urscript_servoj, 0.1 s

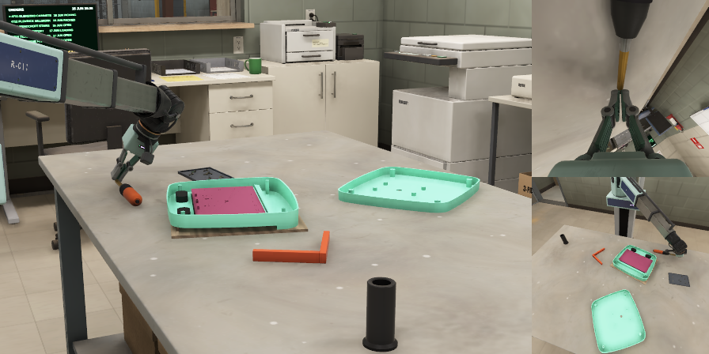R joints -46 76 172 172 37 -81 -51, 488 645 30, -46 39 -80, -88 -9 46, 2. Torso joints 675. Base. Camera 56 -1239 473, 40 89 -23, 91 -41 -1
servoj([-0.8022, 1.3274, 0.172, 0.172, 0.6416, -1.4110, -0.8970])
rq_move(250)
set_torso([0.675])
set_base([0.000, 0.000, 0.0000])

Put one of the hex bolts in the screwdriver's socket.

servoj([-0.8458, 1.3464, 0.157, 0.157, 0.4810, -1.2832, -0.8409])
rq_move(255)
set_base([0.000, 0.000, -0.0001])
